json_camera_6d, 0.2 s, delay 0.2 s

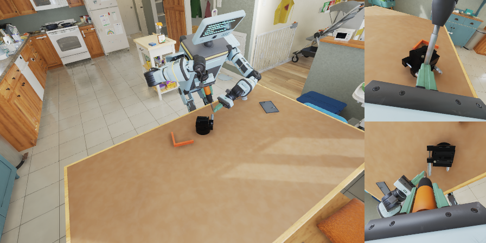R 162 -174 1105, 33 65 68, -94 27 20, 36. L 223 -77 1215, -77 64 -6, -48 -51 71, 0. Base. Camera 1617, -11 -77 -63
{"right": {"position": [0.162, -0.174, 1.105], "rotation": [0.053, 0.711, -0.701, -0.943, 0.267, 0.200], "gripper": 0.036}, "left": {"position": [0.223, -0.077, 1.215], "rotation": [-0.426, -0.576, -0.697, -0.478, -0.511, 0.714], "gripper": 0.000}, "base": [0.000, 0.000, 0.000]}

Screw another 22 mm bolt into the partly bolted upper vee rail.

{"right": {"position": [0.162, -0.174, 1.105], "rotation": [0.009, 0.721, -0.693, -0.944, 0.234, 0.231], "gripper": 0.000}, "left": {"position": [0.223, -0.077, 1.215], "rotation": [-0.426, -0.576, -0.698, -0.479, -0.511, 0.714], "gripper": 0.000}, "base": [0.000, 0.000, 0.000]}
